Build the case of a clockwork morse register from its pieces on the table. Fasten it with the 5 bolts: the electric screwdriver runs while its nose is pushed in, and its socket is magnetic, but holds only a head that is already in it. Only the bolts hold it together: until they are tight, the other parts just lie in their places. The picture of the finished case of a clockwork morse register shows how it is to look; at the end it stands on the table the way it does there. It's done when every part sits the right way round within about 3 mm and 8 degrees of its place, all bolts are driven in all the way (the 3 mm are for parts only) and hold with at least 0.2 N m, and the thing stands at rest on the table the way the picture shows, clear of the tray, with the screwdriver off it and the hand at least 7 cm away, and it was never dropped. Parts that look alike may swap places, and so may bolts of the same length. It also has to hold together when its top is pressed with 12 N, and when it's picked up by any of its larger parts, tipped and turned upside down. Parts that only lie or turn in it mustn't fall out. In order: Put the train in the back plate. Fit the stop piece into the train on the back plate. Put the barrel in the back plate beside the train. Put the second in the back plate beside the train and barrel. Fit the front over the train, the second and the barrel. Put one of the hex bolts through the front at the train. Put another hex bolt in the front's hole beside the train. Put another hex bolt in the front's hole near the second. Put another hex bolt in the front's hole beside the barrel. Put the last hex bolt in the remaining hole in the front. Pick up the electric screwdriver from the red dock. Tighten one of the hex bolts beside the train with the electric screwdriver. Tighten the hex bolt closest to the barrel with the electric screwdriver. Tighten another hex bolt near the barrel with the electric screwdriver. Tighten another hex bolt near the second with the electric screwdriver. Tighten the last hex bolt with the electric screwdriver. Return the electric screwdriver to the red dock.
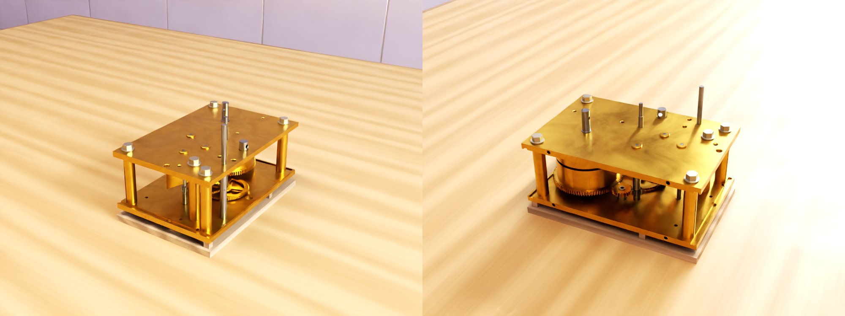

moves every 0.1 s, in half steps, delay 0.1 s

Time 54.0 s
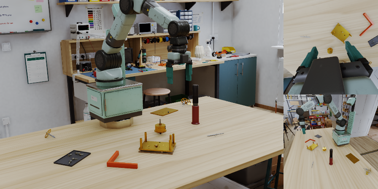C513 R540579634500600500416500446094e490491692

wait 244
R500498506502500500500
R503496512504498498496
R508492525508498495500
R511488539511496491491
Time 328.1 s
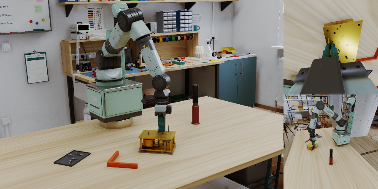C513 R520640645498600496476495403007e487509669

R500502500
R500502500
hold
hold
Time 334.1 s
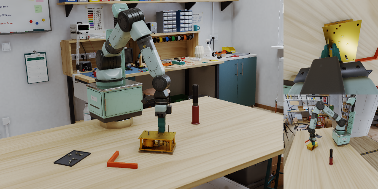C513 R520640645498600495476495403014e488510669

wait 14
R500500500500500500486
hold
hold
hold
R500500498500500500500
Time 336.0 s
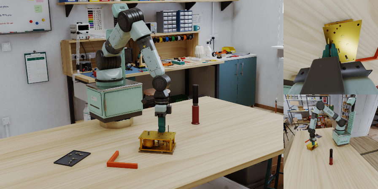C513 R520640645498600495476495403007e488510669

hold
hold
hold
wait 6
R498502498500500500500
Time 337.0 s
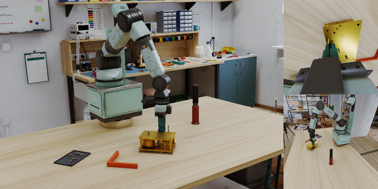C513 R520640645498600496476496403007e487510669

hold
hold
hold
hold
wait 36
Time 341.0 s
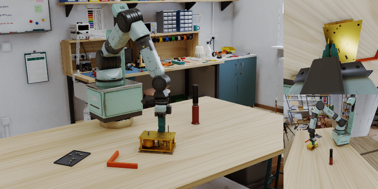C513 R520640645499600497476496403007e487510668

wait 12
R498500500
R498498500
hold
R500500500
R500502500
hold
hold
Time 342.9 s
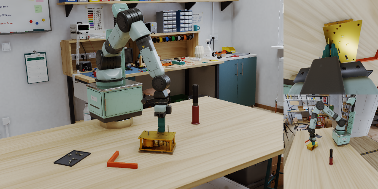C513 R519640645498600496476496403007e487510668

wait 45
R500502500498500500514
R500498500498500500507
R500494500
hold
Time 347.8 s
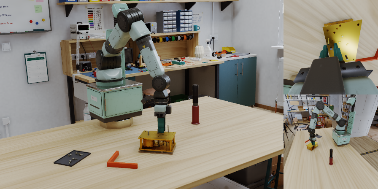C513 R519640645498600496476496403021e487510669

hold
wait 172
R500498500500500500486
hold
R500500500
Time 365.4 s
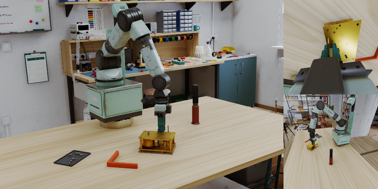C513 R519639645498600496476495403014e487509669

hold
hold
hold
R500500500500502500500
hold
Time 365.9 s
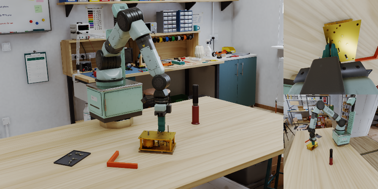C513 R519639645498600496476495403007e487509669

R502498498
hold
hold
R500500500
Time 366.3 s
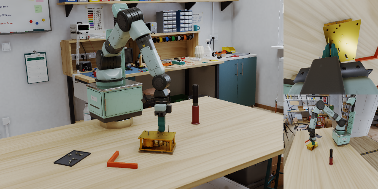C513 R520639645498600496475496403007e487509669

R500502500
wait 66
R500500500500500500514
R500500500500500500507
R500498500
hold
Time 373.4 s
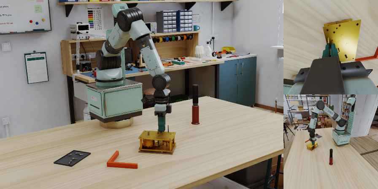C513 R520639645498600496475495403014e487509669

hold
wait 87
R500494500
R500484500
R498468500502502500500
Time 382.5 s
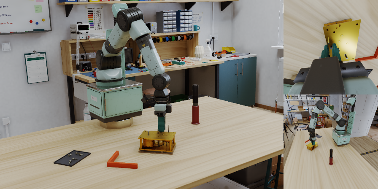C513 R520638645498600496475495403014e487509669

R496450498
R476450496508514501504
R439474491518534502500
R413498487526550504500
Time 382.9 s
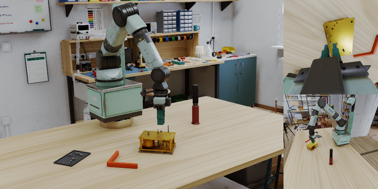C513 R517629644498600498471498404018e481503671

R405514488530554503500
R401522486532556503500
R402522484532556503500
R400520484533556505505
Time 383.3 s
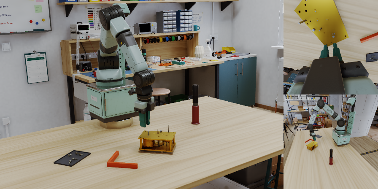C513 R497631642499598521436515425018e464507663

R402520484533556505500
R404520484530558503503
R406518484530556503500
R402518482533558505500
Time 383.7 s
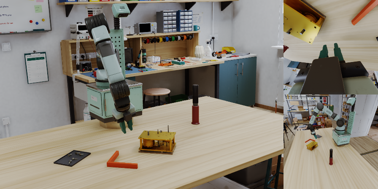C513 R477635638510591541411527463023e448516656

R406518480533558505500
R404520480530556503500
R408518482530554503500
R408518482530556503500
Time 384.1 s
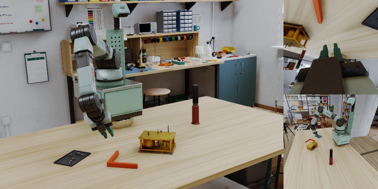C513 R456639634528579554404527510021e432528652

R406518478532558503506
R408518478530556503500
R406518476531556505500
R414518475528550504496
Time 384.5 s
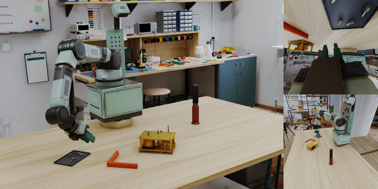C513 R435643630550567554418517555027e418543652

R424518478526546504500
R442514483520536502500
R463510489512522501500
R479506494506512501500
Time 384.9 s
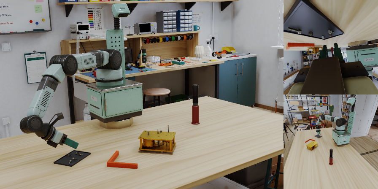C513 R419646625566559547441502581023e407559655

hold
R498500500500502500500
hold
hold
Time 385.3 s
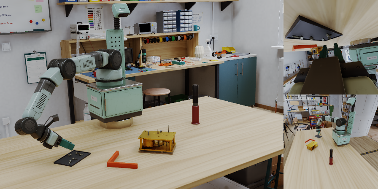C513 R416647625568558544446500584023e406562655

hold
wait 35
R502502500500500500503
R504506502
R510510503500498500495
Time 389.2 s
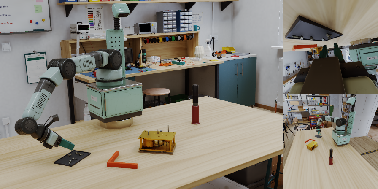C513 R417647625568558544446500584024e406562655

R515516507
R517520509500498500490
R517522511
R513518509
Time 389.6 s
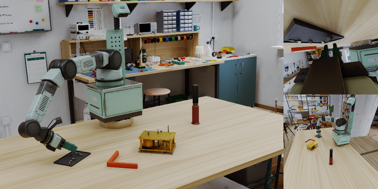C513 R420651626568558545445500583016e407563655

R506514505
R504508502
R504504502
R502504502
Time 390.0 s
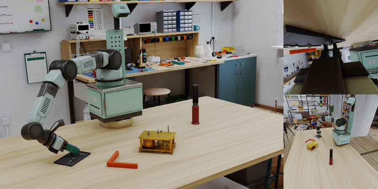C513 R421653627568558545445500583016e407564655

hold
R500502500
R502502500
R502502500500500500483
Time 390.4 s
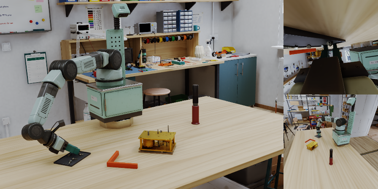C513 R422654627568558545445500583016e407564655

hold
hold
hold
hold
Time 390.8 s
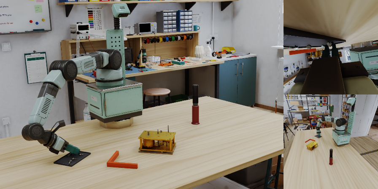C513 R422654627568558545445500583010e407564654

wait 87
R500496500
R500486500
R504472502500498502500
R514454503505498508500
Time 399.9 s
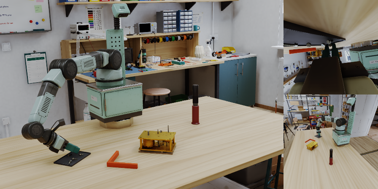C513 R422652627568558545445500583010e407563655

R533444505509496515500
R559450511514490529500
R578460518517488539500
R590466517516488545500
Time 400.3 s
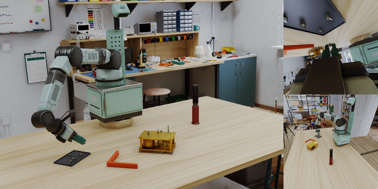C513 R431642629556564553442484580010e415548652

R590472517512488547500e615428488
R590476515506490548500
R594476514500492548500
R594478514496492547500
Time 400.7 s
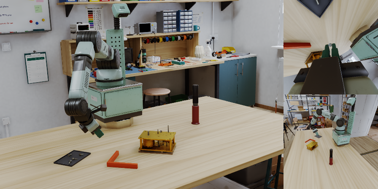C513 R451636633527574561446459574010e440532649

R593482512492492545500
R593484510488494543500
R595482510481496542500
R597482510477496540500
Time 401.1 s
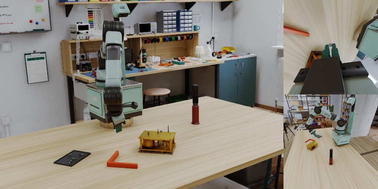C513 R471632635497583556459448575010e468522654

R593486508475496534500
R595488508470498531500
R597488508466498527500
R599490506464498523500
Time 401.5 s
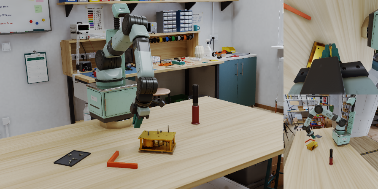C513 R492629637474589538470455584010e492516666

R603492503461498519500
R600494502461500513500
R605498503459500509500
R603504503458500503500e562512569
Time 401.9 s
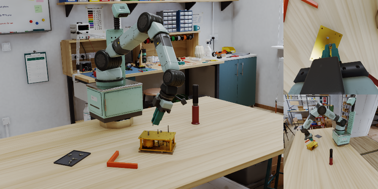C513 R514627637462592512474477594010e511516682

R591514502462500501500
R562532503474500498500
R534544501486500499500
R514540501
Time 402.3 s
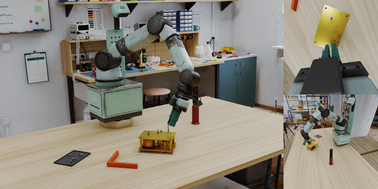C513 R530632638461591490475499597010e523520694

R502526500
R498514498500500498500
R500504500
hold
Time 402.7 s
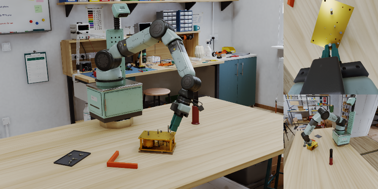C513 R531637638461591489475501597010e525525694

hold
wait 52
R500504498498500498500
R502508498496500496500
R502510500
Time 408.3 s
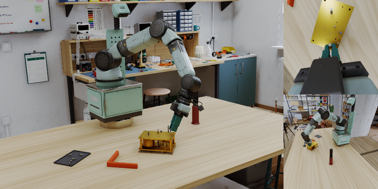C513 R531637638462592489475501597010e525525694

R500508500
R498506500
hold
hold
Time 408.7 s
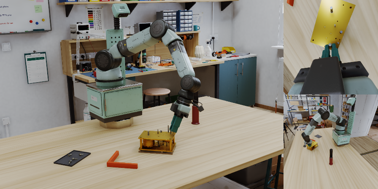C513 R532638638462592487475503597010e526525695

hold
hold
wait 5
R500502500
R500502500500500500514
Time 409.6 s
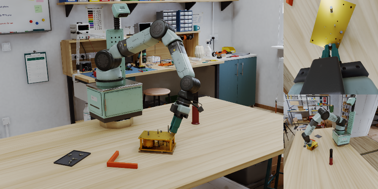C513 R531638638463592487475503597010e526525694

R500502500500500500505
hold
hold
hold
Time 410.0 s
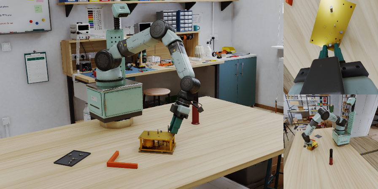C513 R531639638463592487475503597024e526526694

hold
hold
hold
hold
